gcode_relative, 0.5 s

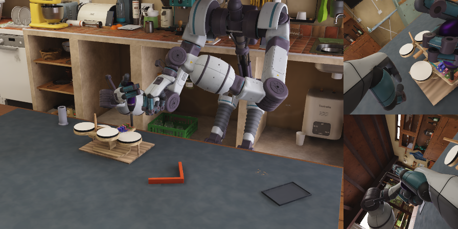R 728 -177 1025, -36 87 33, 93 35 11, 0, tips 90 115 98, 31 51 98, 7 42 82. L 804 -87 935, 0 0 -100, -99 17 0, 0, tips 24 -44 134, 27 -72 135, 9 -54 93. Base. Camera 2140 709 1547, -82 -44 -37, -47 88 0

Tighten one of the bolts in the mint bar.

T1 G91 G1 X0.3 Y-0.5 Z-9.5
T1 M100 (middle) -0.2 -0.4 -1.4
